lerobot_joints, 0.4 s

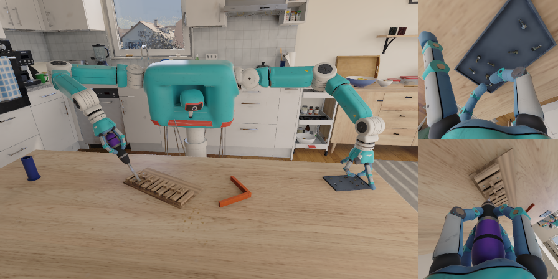R joints 76 80 -80 122 105 -50 -33, 404 -222 160, 8 47 -88, 9 87 48, 29, tips 0 -21 122, 21 0 122, 0 21 122, -21 0 122. L joints 16 96 -50 73 -71 58 -102, 296 712 26, 0 0 -100, 17 -99 0, 13, tips 0 13 111, 94 0 110, 0 -13 111, -96 0 109. Torso joints 409. Base. Camera 1140 234 535, -91 -12 -40, -13 99 -2
{"right_j1.pos": 75.7, "right_j2.pos": 80.5, "right_j3.pos": -79.7, "right_j4.pos": 121.9, "right_j5.pos": 104.6, "right_j6.pos": -49.6, "right_j7.pos": -32.6, "right_grip.pos": 23, "right_thumb_x.pos": 0.0, "right_thumb_y.pos": -21.0, "right_thumb_z.pos": 122.5, "right_index_x.pos": 20.9, "right_index_y.pos": 0.0, "right_index_z.pos": 121.7, "right_middle_x.pos": 0.0, "right_middle_y.pos": 21.1, "right_middle_z.pos": 122.1, "right_ring_x.pos": -20.9, "right_ring_y.pos": 0.0, "right_ring_z.pos": 122.2, "left_j1.pos": 15.6, "left_j2.pos": 96.2, "left_j3.pos": -49.5, "left_j4.pos": 72.9, "left_j5.pos": -70.6, "left_j6.pos": 57.8, "left_j7.pos": -102.0, "left_grip.pos": 10, "left_thumb_x.pos": 0.0, "left_thumb_y.pos": 13.1, "left_thumb_z.pos": 111.3, "left_index_x.pos": 94.3, "left_index_y.pos": 0.0, "left_index_z.pos": 110.3, "left_middle_x.pos": 0.0, "left_middle_y.pos": -13.1, "left_middle_z.pos": 111.3, "left_ring_x.pos": -96.2, "left_ring_y.pos": 0.0, "left_ring_z.pos": 108.6, "t1.pos": 409.1, "forward.pos": 0.0, "left.pos": 0.0, "turn_left.pos": 0.0}

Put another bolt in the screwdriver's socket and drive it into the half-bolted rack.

{"right_j1.pos": 72.0, "right_j2.pos": 82.9, "right_j3.pos": -78.7, "right_j4.pos": 121.5, "right_j5.pos": 108.2, "right_j6.pos": -45.8, "right_j7.pos": -39.0, "right_grip.pos": 11, "right_thumb_x.pos": -1.0, "right_thumb_y.pos": -0.1, "right_thumb_z.pos": 110.7, "right_index_x.pos": -5.0, "right_index_y.pos": 4.0, "right_index_z.pos": 105.8, "right_middle_x.pos": -7.0, "right_middle_y.pos": -10.9, "right_middle_z.pos": 101.1, "right_ring_x.pos": 11.1, "right_ring_y.pos": 4.0, "right_ring_z.pos": 102.2, "left_j1.pos": 17.0, "left_j2.pos": 96.6, "left_j3.pos": -50.8, "left_j4.pos": 73.4, "left_j5.pos": -70.5, "left_j6.pos": 57.9, "left_j7.pos": -71.9, "left_grip.pos": 10, "left_thumb_x.pos": 0.0, "left_thumb_y.pos": 12.6, "left_thumb_z.pos": 111.4, "left_index_x.pos": 97.1, "left_index_y.pos": 0.0, "left_index_z.pos": 107.5, "left_middle_x.pos": 0.0, "left_middle_y.pos": -13.2, "left_middle_z.pos": 111.5, "left_ring_x.pos": -95.7, "left_ring_y.pos": 0.0, "left_ring_z.pos": 109.5, "t1.pos": 409.1, "forward.pos": 0.1, "left.pos": 0.0, "turn_left.pos": 0.0}
